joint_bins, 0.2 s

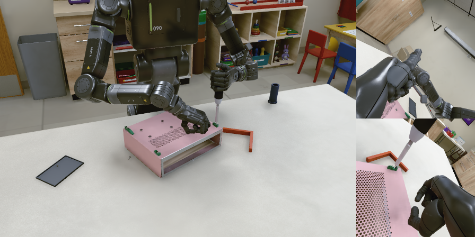R joints 32 23 -50 97 60 -61 -27, 405 10 122, 0 13 -99, 28 95 12, 3, tips 17 34 106, 18 60 108, 7 43 74, -10 40 66, -22 39 59. L joints -4 32 -12 119 114 -45 14, 325 61 326, -30 -95 6, -95 29 -8, 0, tips 65 -95 80, 22 -38 74, 5 -31 65, -11 -30 65, -29 -45 76. Torso joints 393. Base. Camera 1318 -379 792, -81 28 -52, 32 95 0

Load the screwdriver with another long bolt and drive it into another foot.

128 128 128 128 128 128 128 7 128 128 128 128 128 128 128 128 128 128 128 128 128 128 128 128 128 128 127 128 127 127 0 128 128 128 128 128 128 128 128 128 128 128 128 128 128 128 128 128 128 128
